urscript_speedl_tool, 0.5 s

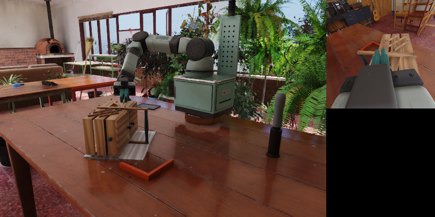R -165 216 942, 10 24 -97, -99 -3 -11, 6. Camera 1165, 0 27 96, 100 1 0

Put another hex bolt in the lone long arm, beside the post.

speedl(in_tool([-0.009, -0.002, 0.002, 0.00, 0.00, 0.00]), a=5)
rq_move(254)
